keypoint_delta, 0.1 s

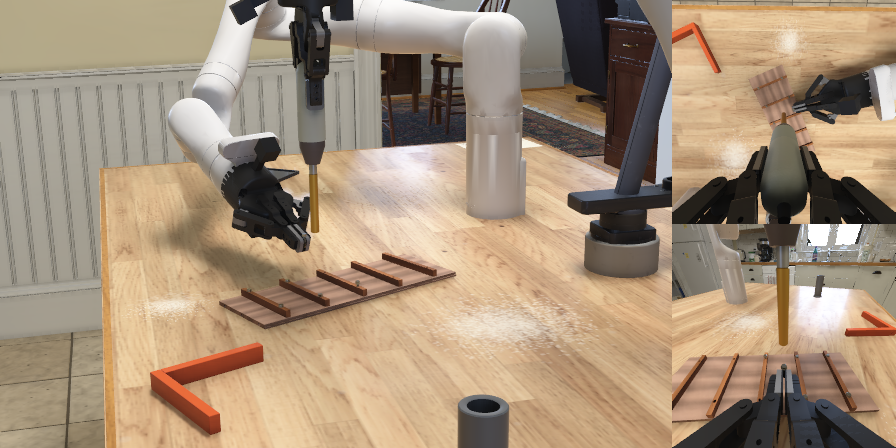R -66 381 1313, 52 34 -79, -84 0 -55, 2. L -36 176 1271, 0 100 0, -23 0 97, 36. Camera 450, -1 27 96, 100 3 0

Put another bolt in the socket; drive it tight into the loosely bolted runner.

R509500489494501498502501503 L499502501501501490499501510
